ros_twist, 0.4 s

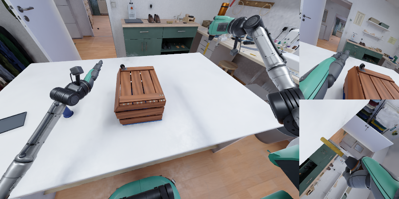R 746 -544 1110, 87 -49 -12, 47 87 -14, 0, tips 34 64 102, 20 39 66, 5 38 66, -9 34 62, -22 32 59. L 626 56 933, 37 -81 -45, -93 -30 -21, 30, tips 56 -103 75, 27 -143 97, 4 -153 102, -17 -145 97, -40 -123 85. Base. Head -14 37. Camera 163 -24 1243, 65 -19 -74, -23 -97 4

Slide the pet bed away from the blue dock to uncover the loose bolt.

right_twist: {linear: {x: 0.000, y: 0.000, z: 0.000}, angular: {x: 0.00, y: 0.00, z: 0.00}}
right_gripper: {position: 0.000}
right_thumb: {thumb_x: 0.000, thumb_y: 0.000, thumb_z: 0.000}
right_index: {index_x: 0.000, index_y: 0.000, index_z: 0.000}
right_middle: {middle_x: 0.000, middle_y: 0.000, middle_z: 0.000}
right_ring: {ring_x: 0.000, ring_y: 0.000, ring_z: 0.000}
right_little: {little_x: 0.000, little_y: 0.000, little_z: 0.000}
left_twist: {linear: {x: 0.000, y: 0.000, z: 0.000}, angular: {x: 0.00, y: 0.00, z: 0.00}}
left_gripper: {position: 0.030}
left_thumb: {thumb_x: 0.000, thumb_y: 0.000, thumb_z: 0.000}
left_index: {index_x: 0.000, index_y: 0.000, index_z: 0.000}
left_middle: {middle_x: 0.000, middle_y: 0.000, middle_z: 0.000}
left_ring: {ring_x: 0.000, ring_y: 0.000, ring_z: 0.000}
left_little: {little_x: 0.000, little_y: 0.000, little_z: 0.000}
cmd_vel: {linear: {x: 0.000, y: 0.001}, angular: {z: 0.000}}
head: {pan: 0.00, tilt: 0.00}
